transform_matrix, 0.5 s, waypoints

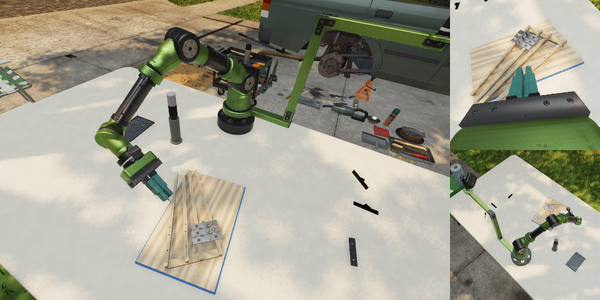R 498 13 65, 6 82 -57, 100 -6 2, 6. Camera 721 274 562, -66 -29 -69, -47 88 8
matrix: 0.018 0.998 0.061 0.498 0.571 -0.061 0.818 0.013 0.820 0.020 -0.571 0.065; gripper: 0.006

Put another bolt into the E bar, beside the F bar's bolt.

matrix: -0.037 0.999 0.034 0.506 0.909 0.020 0.417 0.101 0.415 0.046 -0.908 0.089; gripper: 0.000
